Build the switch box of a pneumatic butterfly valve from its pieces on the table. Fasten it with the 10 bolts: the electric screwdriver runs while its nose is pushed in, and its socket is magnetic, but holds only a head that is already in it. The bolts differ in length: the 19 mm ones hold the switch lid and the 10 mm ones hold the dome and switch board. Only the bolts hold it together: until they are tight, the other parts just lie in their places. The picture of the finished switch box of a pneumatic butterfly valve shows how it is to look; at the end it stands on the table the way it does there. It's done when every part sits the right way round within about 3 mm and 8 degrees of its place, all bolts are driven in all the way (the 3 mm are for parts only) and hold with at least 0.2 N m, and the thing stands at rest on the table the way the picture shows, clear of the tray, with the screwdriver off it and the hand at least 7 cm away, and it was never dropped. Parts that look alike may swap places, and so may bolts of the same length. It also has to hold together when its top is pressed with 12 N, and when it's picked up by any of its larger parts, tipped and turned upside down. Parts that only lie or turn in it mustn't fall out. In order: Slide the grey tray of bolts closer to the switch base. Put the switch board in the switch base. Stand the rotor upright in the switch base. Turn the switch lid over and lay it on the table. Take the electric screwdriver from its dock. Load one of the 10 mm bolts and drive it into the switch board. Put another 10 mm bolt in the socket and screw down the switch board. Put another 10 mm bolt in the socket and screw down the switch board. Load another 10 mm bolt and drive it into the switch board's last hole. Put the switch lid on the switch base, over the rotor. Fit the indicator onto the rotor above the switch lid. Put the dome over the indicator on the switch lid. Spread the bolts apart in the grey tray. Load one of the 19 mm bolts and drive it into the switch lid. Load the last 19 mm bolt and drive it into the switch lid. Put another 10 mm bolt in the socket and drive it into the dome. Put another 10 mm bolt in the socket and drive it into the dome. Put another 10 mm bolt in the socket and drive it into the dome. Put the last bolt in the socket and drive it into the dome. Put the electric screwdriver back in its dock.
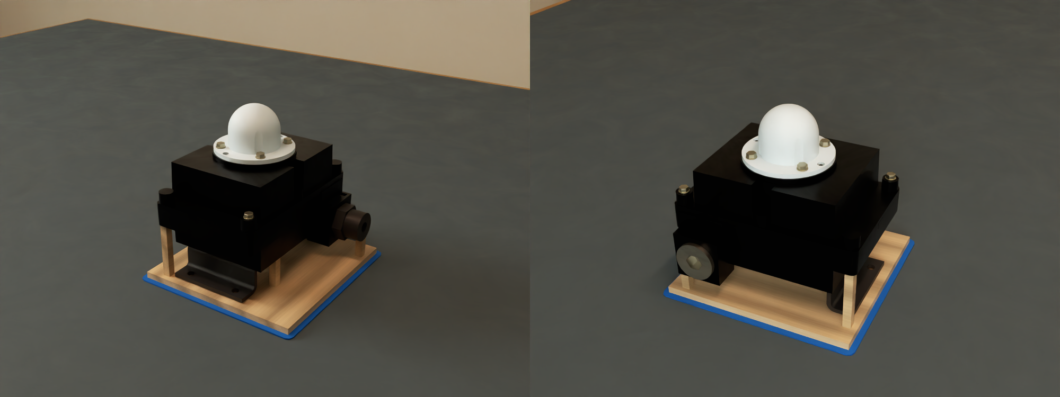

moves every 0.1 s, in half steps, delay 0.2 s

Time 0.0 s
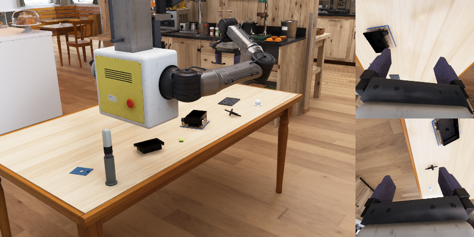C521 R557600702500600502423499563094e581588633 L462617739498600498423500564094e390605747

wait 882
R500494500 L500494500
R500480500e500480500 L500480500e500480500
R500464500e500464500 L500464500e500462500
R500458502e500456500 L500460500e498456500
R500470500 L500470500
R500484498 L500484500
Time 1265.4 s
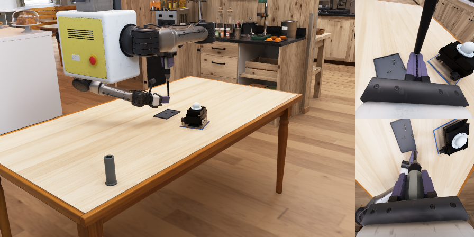C521 R479612758501600498582498443031e526558690 L481660754587517546547498412001e363627751

L504512500511500480500
L502508502506500488500
L502502502
hold
hold
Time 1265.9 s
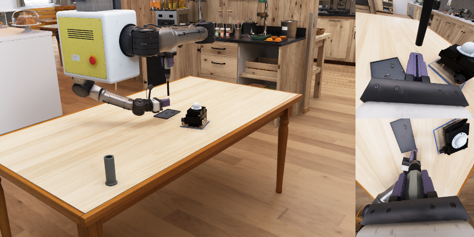C521 R479612758501600498582498443031e526558690 L482663754588499547547498412001e364632744

hold
hold
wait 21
L498494500
L498488500
L498484500
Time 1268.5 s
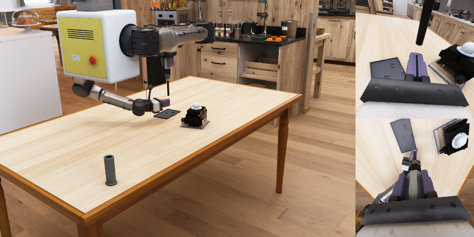C521 R479611758501600498582498443031e526558690 L482663754588499547547497412001e364632744

L500482502
L500484502
L502490502
L502494502
L504496502
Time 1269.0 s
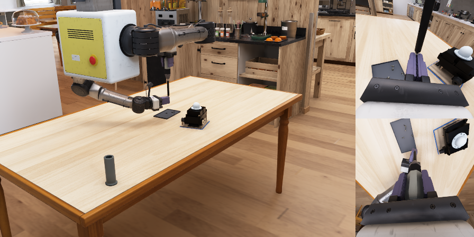C521 R479611758501600499582498443031e526558690 L482659755588499547547497412001e363631745

L504498502
L504500502
L502500500496500508500
L498500500491500518500
L494498498487500524500
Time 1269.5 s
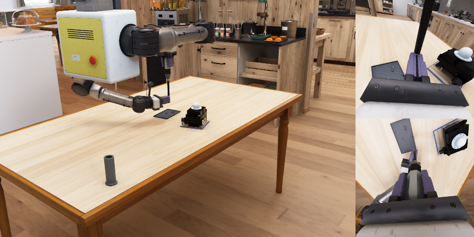C521 R479611758502600499582498443031e526558690 L482659755588499547547497412001e363631746

L494498498487500524500
L496500496491500516500
L498500498
hold
hold
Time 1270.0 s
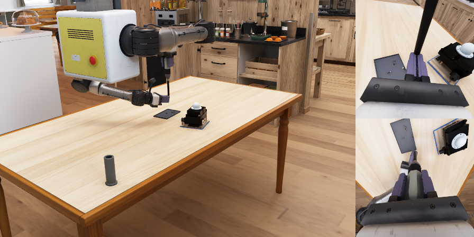C521 R479612758502600499582498443031e526558690 L481659754587518546547498412001e362627750

hold
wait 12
R500496500500498500500 L500498500
R500496500500468500500
R500496500500424502500 L500498502
R502498500500396502500
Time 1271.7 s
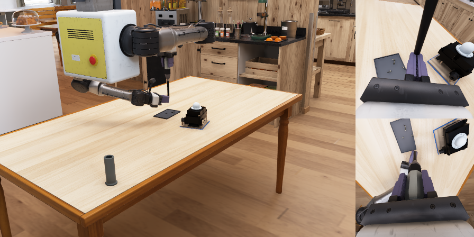C521 R479612758501600498584498445031e526559690 L481658754587518546547498412001e362627750

R500498500502388500500e502496498
R502500498502388500500 Le502496506
R502500500500388498500
R502502500500418498500e498498502 L500498500
R498496500502460500500 Le500498502
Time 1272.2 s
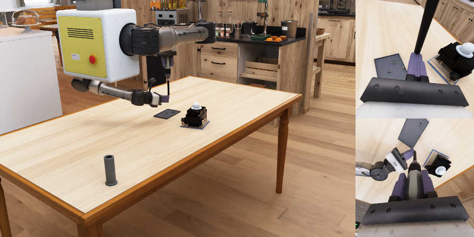C521 R478611756501600500595499533031e527559689 L481659754587518546547498412000e362626750

R500498500e500496500 L502498502
R502498500500502500500 L500500500
hold
hold
hold
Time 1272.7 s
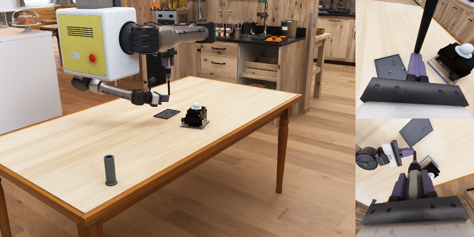C521 R479611756502600501583498556031e527558689 L481658754587518546547498412000e363625750

L500498500
hold
hold
hold
hold
R500498500
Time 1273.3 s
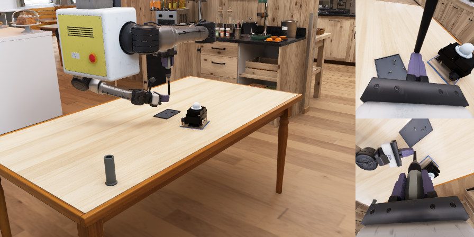C521 R479611756502600501583498556031e527558689 L481658754587518546547498412000e362625750

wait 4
L500500500500500500514
L500500500500500500510
hold
hold
hold
L496502498
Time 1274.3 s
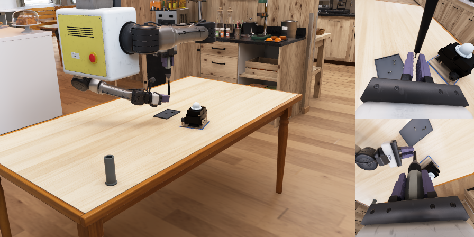C521 R479611756502600501583498556031e527558689 L481658754587518546547498412010e362625750

L490506496
L486508494
L486510492
L490506494
hold
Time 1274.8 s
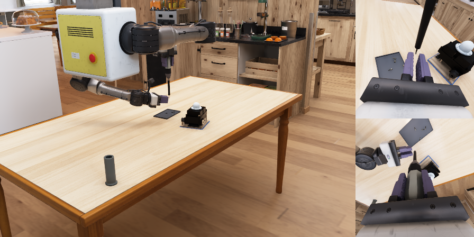C521 R479611756502600501583498556031e527558689 L479659753587518546547498412010e361625750

hold
hold
hold
hold
hold
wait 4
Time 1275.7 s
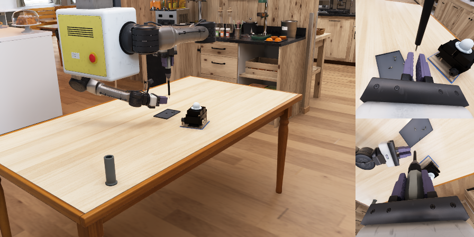C521 R479611756502600501583498556031e527558689 L478659752587518546547498412010e360626749

hold
hold
hold
hold
hold
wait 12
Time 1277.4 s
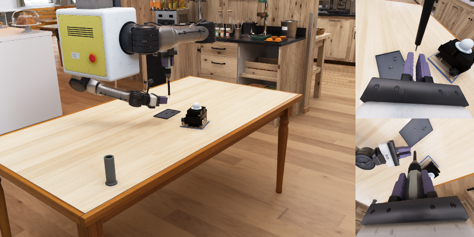C521 R479611756502600501583498556031e527558689 L478659752587518546547498412010e360626749

hold
hold
hold
hold
hold
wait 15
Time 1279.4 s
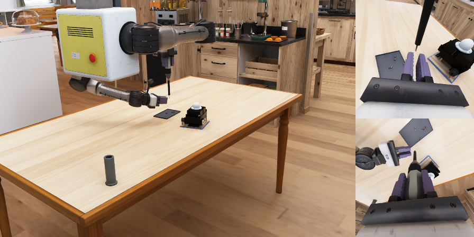C521 R479611756502600501583498556031e527558689 L478659752587518546547498412010e360626749

hold
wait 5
R508496496500504500500 L506502510492498498500
R522494493500510500500 L515504522482494495500
R549492484500522500500 L531506543466488493500
R573488476498532500500 L548508560448482490500
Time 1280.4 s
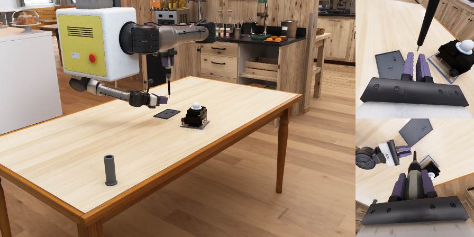C521 R479611755502600501584498555031e527558689 L478660754587519546548494413010e360626749

R591484467498542500500 L558510576432476486500
R595482465500546500500 L562512580426470484500
R593490465500548500500e548490441 L555512582422464484500
R587500467498544500500 L552512578421460481500
R573514474498536500500 L548512574419456481500
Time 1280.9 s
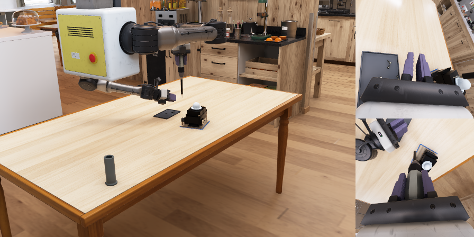C521 R501608748502600500598498520031e540557675 L493661773579537549561443445010e375625751

R553528482500526500500 L546514569421452481500
R528542491500514500500 L542512563422448484500
R512548496500506500500 L534512555426444484500
R502542502 L529510545428438484500
R498528500 L525512539430436486500
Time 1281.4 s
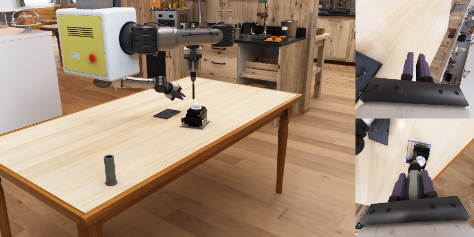C521 R513616744501600499600499500031e545561668 L504664792565559547556420522010e394621751

R500512500 L519510531434434486500
R502504500 L513508526438430486500
L505512518442426488500
L500512512444424490500
L496510506448422490500
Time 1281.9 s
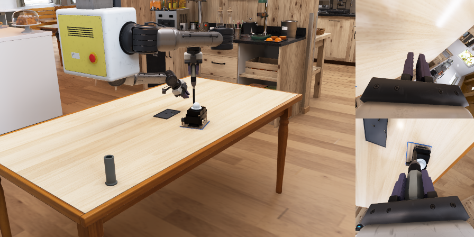C521 R513620744501600499600499500031e544563668 L508667801549576542518444581010e409618746

L490510500452420490500
L482512491456416493500
L476512485458414495500
L473512477464412497500
L467510471468410497500
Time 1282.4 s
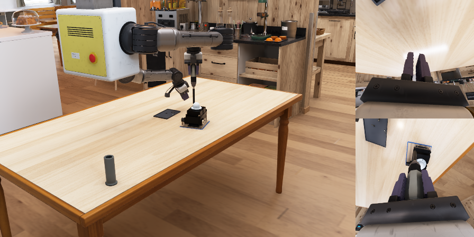C521 R513620744501600499600499500031e544563668 L503671801529590533451485586010e421613741

L461510463472410499500
L455508459474408499500e487530478
L451508452478410501500
L448508450482412503500
L455508457488430506500
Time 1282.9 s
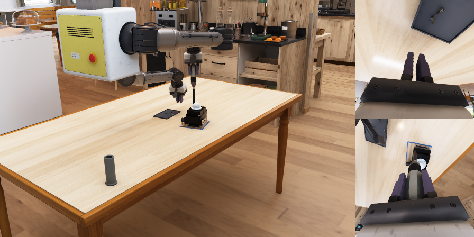C521 R513620744501600499600499500031e544563668 L493674791509597522403503526010e422617736

R500498500 L469508469492452504500
L485504484496474502500
hold
hold
L502498502500500500500
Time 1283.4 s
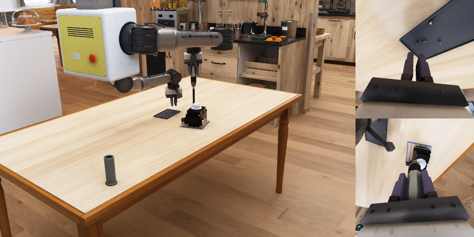C521 R513620744501600499600499500031e544563668 L484676782497599515402500480010e419624729

hold
L500500500
hold
L500500500
hold
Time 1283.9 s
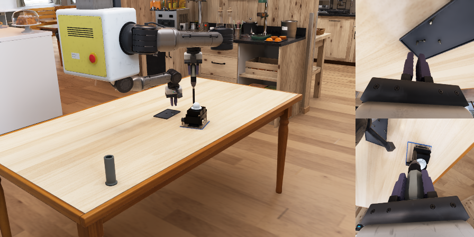C521 R513620744501600499600499500031e544563668 L484676782497599515402500479010e419624729

hold
hold
hold
hold
hold
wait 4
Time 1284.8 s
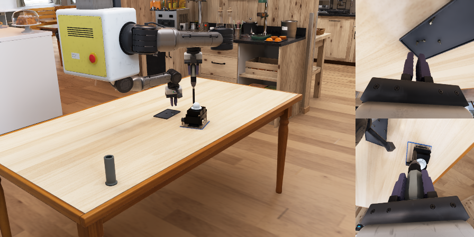C521 R513620744501600499600499500031e544563668 L484675782497599515402500480010e419624729

hold
hold
hold
hold
hold
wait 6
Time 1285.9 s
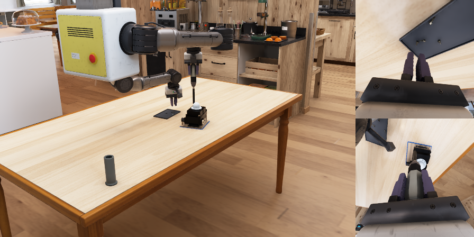C521 R513620744501600499600499500031e544563668 L484675782497599515402500480010e419624729

hold
hold
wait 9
R500500502 L500504502
R500502504 L500516502500498500500
R500504504 L498528504500496500500
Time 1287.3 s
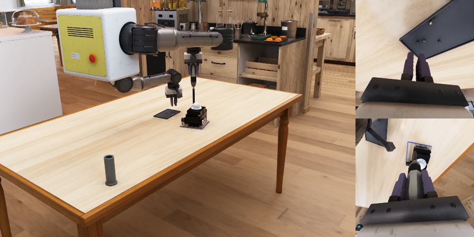C521 R513620744501600499600499500031e544563668 L484675782497599515402500480010e419624729

L498538506500496500500
R500502500 L498536508500496500500
L500526506
R500500500 L500516504
L500510502
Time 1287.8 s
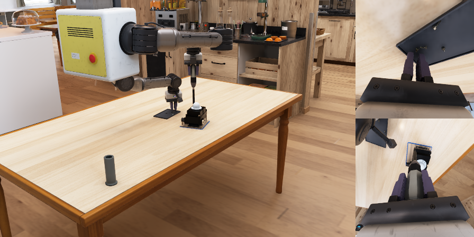C521 R513621745501600499600499500031e544564668 L483684783496599515403500476010e421622730

R502500500 L500508500
L500506500
L500504500
L500504500
L500504500500500500490
hold
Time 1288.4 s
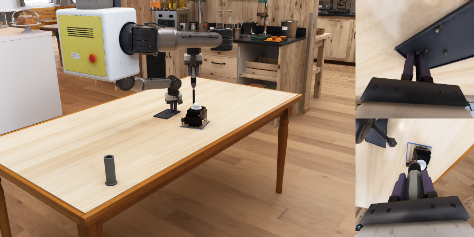C521 R513622745501600499600499500031e544564668 L483685783497599515403500476010e421622730

hold
hold
hold
R498498500
hold
hold
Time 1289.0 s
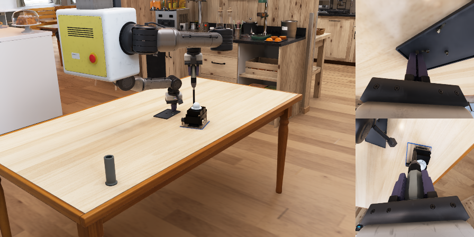C521 R513622745501600499600499500031e544564668 L484685783497599515403501477001e422622730

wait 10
R498500500
Re500494502
R498502500
R500502500
R500504498
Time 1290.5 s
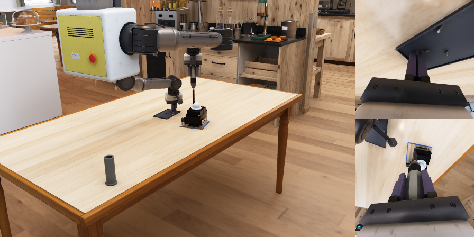C521 R513622745501600499600499500031e544564669 L484685783497599515403501477001e421622730

R500504498
hold
hold
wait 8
R500500498
R500498498
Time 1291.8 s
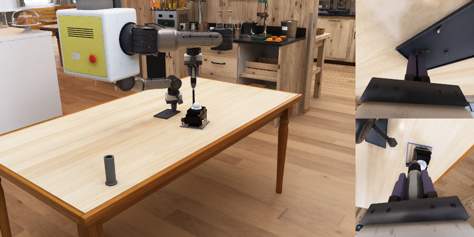C521 R513622745501600500600499500031e544564668 L484685783497599515403501477001e421622730

R500496498
R500496498
hold
R500500500
R500502500
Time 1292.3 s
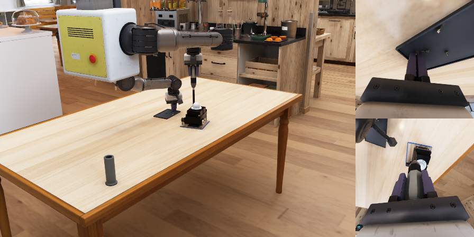C521 R513622744501600499600499500031e544564668 L484685783497599515403501477001e421622730

R500504500
hold
R500504500
hold
hold
